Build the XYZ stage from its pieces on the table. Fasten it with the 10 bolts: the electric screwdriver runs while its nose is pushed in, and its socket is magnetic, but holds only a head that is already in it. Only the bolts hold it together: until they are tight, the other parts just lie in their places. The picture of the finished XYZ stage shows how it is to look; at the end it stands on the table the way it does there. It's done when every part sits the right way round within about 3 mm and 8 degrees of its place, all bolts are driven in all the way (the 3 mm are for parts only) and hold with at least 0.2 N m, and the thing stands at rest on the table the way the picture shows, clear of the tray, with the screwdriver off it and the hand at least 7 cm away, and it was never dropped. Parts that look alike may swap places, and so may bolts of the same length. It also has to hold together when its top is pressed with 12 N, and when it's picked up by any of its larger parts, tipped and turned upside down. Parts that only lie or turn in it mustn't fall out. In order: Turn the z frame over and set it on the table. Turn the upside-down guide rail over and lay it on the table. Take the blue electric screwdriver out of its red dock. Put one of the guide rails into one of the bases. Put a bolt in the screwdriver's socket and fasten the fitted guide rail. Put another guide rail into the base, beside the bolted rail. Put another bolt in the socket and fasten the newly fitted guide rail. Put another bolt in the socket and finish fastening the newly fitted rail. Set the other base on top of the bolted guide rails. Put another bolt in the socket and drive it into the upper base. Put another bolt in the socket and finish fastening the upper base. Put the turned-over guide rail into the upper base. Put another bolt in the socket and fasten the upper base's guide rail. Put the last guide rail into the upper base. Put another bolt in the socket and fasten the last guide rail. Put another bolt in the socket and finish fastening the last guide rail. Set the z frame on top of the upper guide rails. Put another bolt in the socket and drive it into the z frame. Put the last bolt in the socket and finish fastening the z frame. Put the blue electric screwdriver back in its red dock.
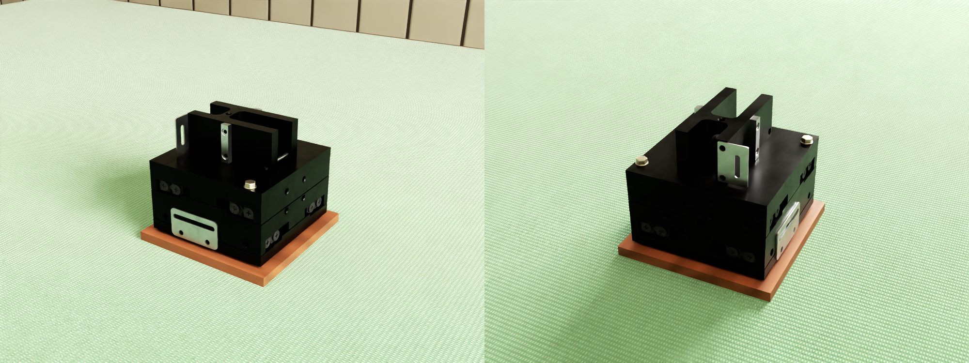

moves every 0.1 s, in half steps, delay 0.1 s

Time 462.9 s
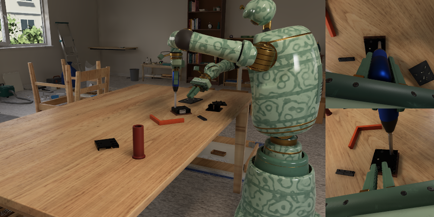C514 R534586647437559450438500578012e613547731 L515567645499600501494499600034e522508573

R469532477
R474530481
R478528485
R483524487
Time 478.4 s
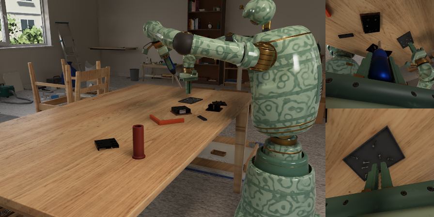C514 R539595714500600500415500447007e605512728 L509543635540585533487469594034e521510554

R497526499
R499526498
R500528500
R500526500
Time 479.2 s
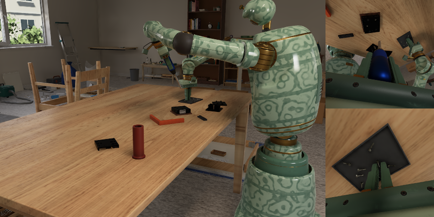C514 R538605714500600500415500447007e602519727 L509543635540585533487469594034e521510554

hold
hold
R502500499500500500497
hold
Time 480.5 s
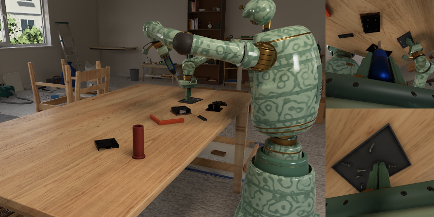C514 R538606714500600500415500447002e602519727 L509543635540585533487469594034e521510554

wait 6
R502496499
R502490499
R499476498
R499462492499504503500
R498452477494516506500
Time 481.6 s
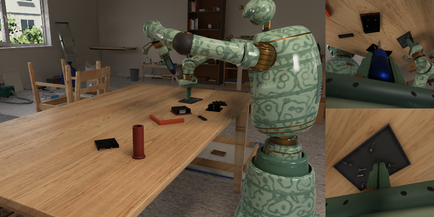C514 R538604714500600500415500447002e603518727 L509544635540585533487469594034e521510554

R501448460487530511500
R499448437479546518500e533480520
R496454417470558523500
R493456403462568524500
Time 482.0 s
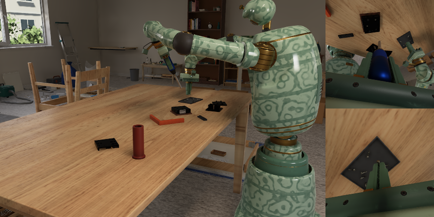C514 R538594706491599492407489466002e607513730 L509543635540585533487469594034e521510554

R496460398455572522500
R494460394447570519500
R494460392444568515500
R493458394441566512500
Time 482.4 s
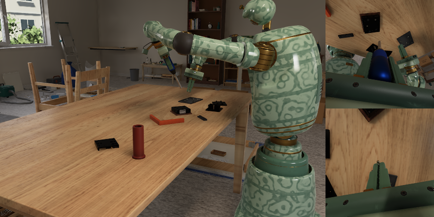C514 R537585685468591474406473521002e615516735 L509543635540585533487469594034e521510554

R491460395438562509500e505538507
R488468405441552506500
R485480414448540503500
R481494433463526503500
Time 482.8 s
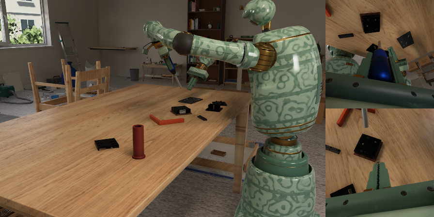C514 R535578664447574458427487568002e615523736 L509544635540585533487469594034e520511554

R478508449475516502500
R475520464
R477522476
R484516484
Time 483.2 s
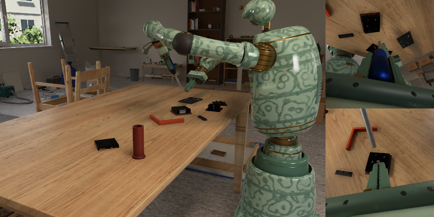C514 R530579653441565452437500578002e610533733 L509543635540585533487469594034e520510554

R492510490
hold
R499500498
hold
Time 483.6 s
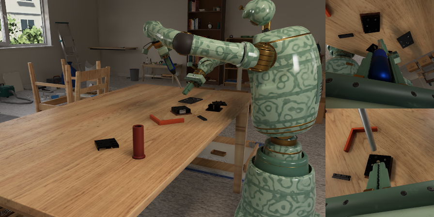C514 R527582651441565452437500578002e607535731 L509543635540585533487469594034e520510554

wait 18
R499496498
R496490495
R495484491
R495482491
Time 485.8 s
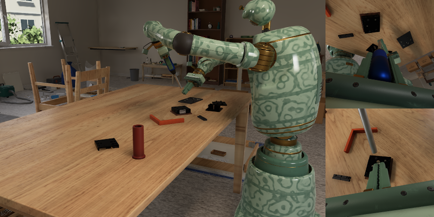C514 R527580650441565452437500578002e607535730 L509543635540585533487469594034e520510554

R493482492
R493482492e492484494
R494480494
R496482495
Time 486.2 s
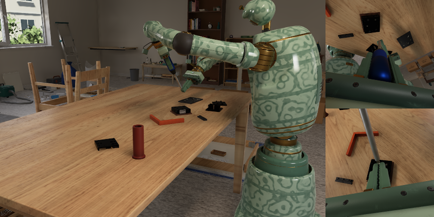C514 R525577648441565452437500578002e605533729 L509543635540585533487469594034e521510554

R496486495
R494484494
R495486493499500503500
hold
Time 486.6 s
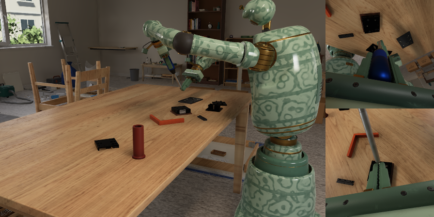C514 R524575648441566453438500578002e604531728 L508543635540585534487469594034e521510554

R499490496
hold
R499494498
R502498499
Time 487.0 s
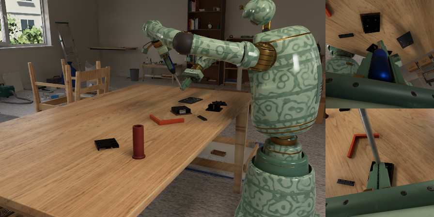C514 R524575648441565453438500578001e603531728 L509543635540585533487469594034e521510554

R503502501
R504502501
R504502501
hold
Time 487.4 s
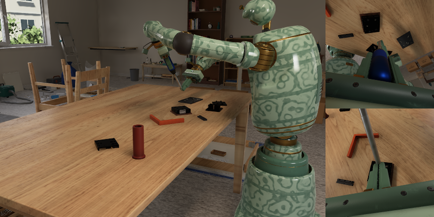C514 R524575648440565452438500578001e604531728 L509543635540585533487469594034e521510554

hold
hold
hold
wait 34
R500500500500500500515
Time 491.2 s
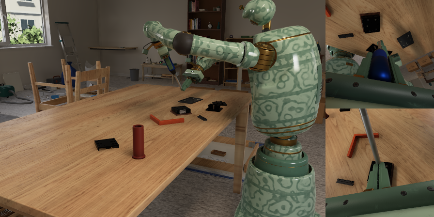C514 R524576648440565452438500578001e604532729 L509544635540585533487469594034e521510554

R500500500500500500510
hold
hold
R504496499
R505494502
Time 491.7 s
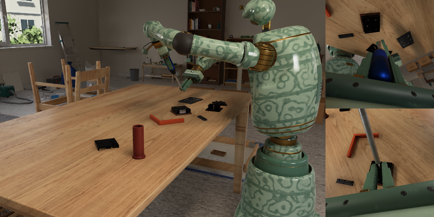C514 R524576648440565452438500578011e604532729 L509543635540585533487469594034e521510554

R508490506
R515484512
R516484516498498501500
R516490520497492503500
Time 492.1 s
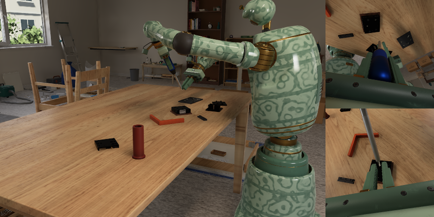C514 R526574650440565452438500578011e606531730 L509543635540585533487469594034e521510554

R508500523495488504500 L503498501498500501500
R497516522493482505500 L508500504497500503500
R486532522490478508500 L514504510493500509500
R480542522487476511500 L522510515488500515500
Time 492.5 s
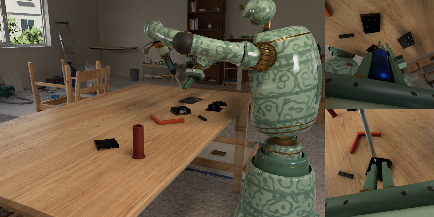C514 R527575654444561443430502571011e610531733 L510544636538587532488471595034e521510555

R478542523488476513500 L531516523484500521500
R481536519488478513500 L540520528481500526500
R486528514489482510500 L545520531478500527500
R491518510493488509500 L545518531478500529500
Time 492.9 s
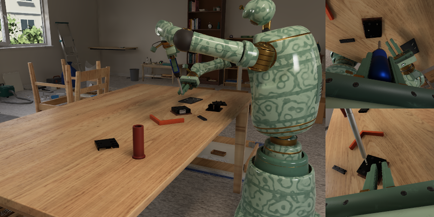C514 R522584658450550430419502559011e612543732 L516548641524595521491481598034e521507559

R495510504496494506500 L542520530478500527500
R498504501 L539520527480500526500
R500502500501498502500 L533520522482500521500
L525522517488500515500
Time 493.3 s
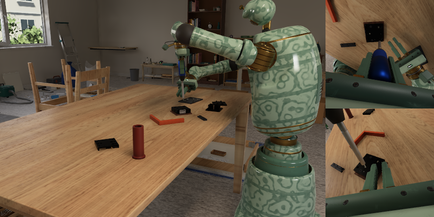C514 R521586659452547426417501555011e613550730 L525553647504600505494495600034e524502571

R502498499500500500500 L517524511493500509500
L508524504
L504520501
L502512499
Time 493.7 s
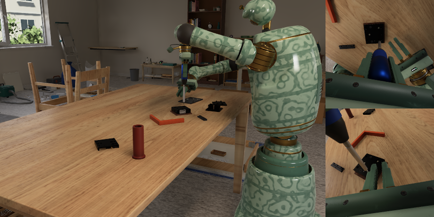C514 R521586660452547426416501555011e613550730 L527559649499600500494500600034e525502577

L502504499
L502500499
hold
hold
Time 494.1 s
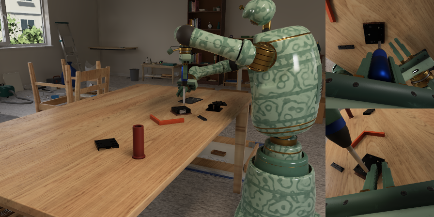C514 R521586660452547426416501555011e613550730 L527560649499600500494500600034e524503577

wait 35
L499496498
hold
L499498498
hold
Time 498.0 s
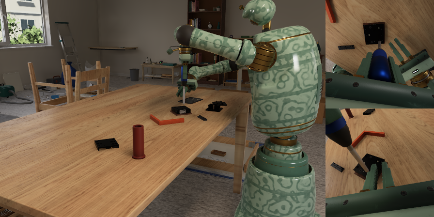C514 R521586660452547426416501555011e613550730 L527560649499600500494500600034e524503577

L500502500
L500504500
L502504499
L502504499
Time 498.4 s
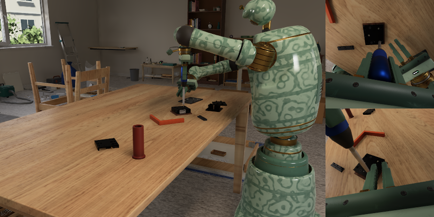C514 R521586660452547426416501555011e613550730 L527561649499600500494500600034e524503577

L502504499
L501504497
L502498499
hold
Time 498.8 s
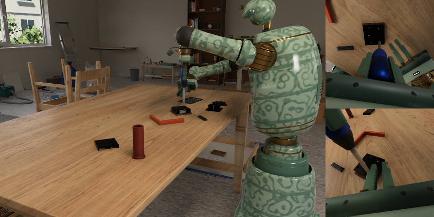C514 R521586660452547426416501555011e613550730 L527562649499600501494499600034e524504577

hold
hold
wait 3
L501498497
L501498496
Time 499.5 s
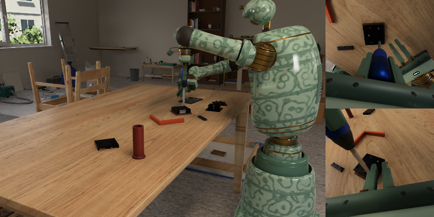C514 R521586660452547426416501555011e613550730 L527562649499600500494500600034e524504577

L503498497
L504498499
L504498501
hold
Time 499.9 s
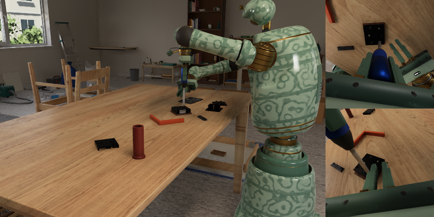C514 R521586660452547426416501555011e613550730 L527562649499600500494500600034e524504577

L503498501
L501500504500500500500
L499500503
hold
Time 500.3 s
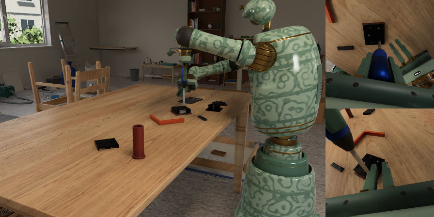C514 R521586659452547426416501555011e613550730 L527563649499600500494500600034e524504577

L497498499
L499500498
L499500498
L501498497
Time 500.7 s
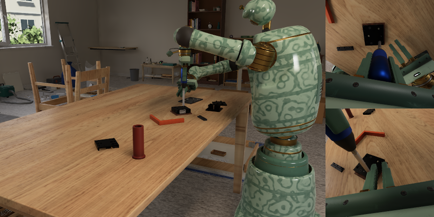C514 R521586659452547426416501555011e613550730 L527563649499600500494500600034e524505577

L501498497
L504498499
hold
L503498501
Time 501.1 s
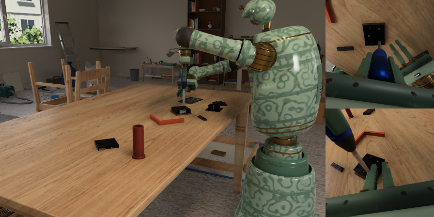C514 R521586660452547426416501555011e613550730 L527563649499600500494500600034e524505577

hold
hold
hold
L502500499
L502504499
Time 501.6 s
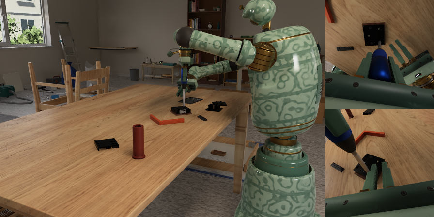C514 R521586659452547426416501555011e613550730 L527564649499600500494500600034e524505577

L500510500
L500512500
L500514500
L500512500
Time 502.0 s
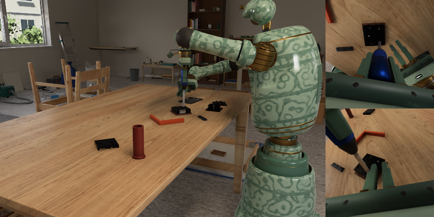C514 R521586659452547426416501555011e613550730 L527565649499600500494500600034e524506577

L500512500
L500514500
hold
L500516500
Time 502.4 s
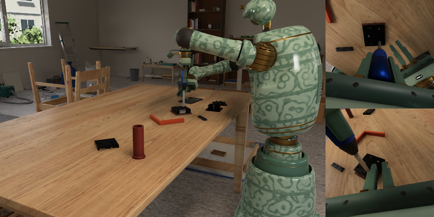C514 R521586659452547426416501555011e613550730 L527565649498600500494500600034e524506577

hold
hold
L500516500
hold
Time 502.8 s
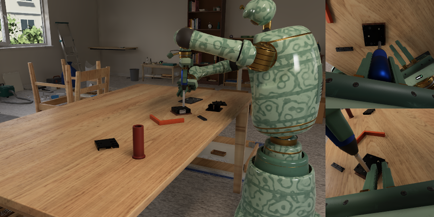C514 R521586659452547426416501555011e613550730 L527565649498600500494500600034e524506578

L500516500
hold
L500516500
hold
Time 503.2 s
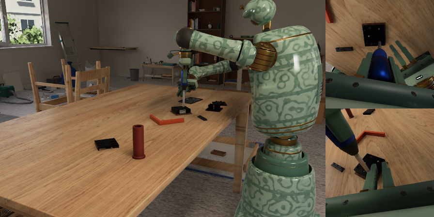C514 R521586659452547426416501555011e613550730 L527566649498600500494500600034e524506578

L500516500
hold
L500518500
hold
